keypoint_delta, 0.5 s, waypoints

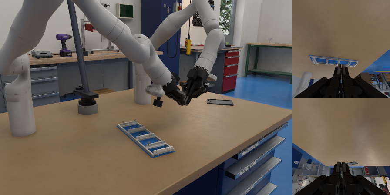R 140 275 967, 53 71 47, -67 0 74, 5. L 176 279 999, -46 79 -41, 67 0 -75, 2. Camera 408, 0 26 96, 100 -1 0

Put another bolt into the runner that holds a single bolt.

R500500500496500504503500496 L500500501510500487490500509
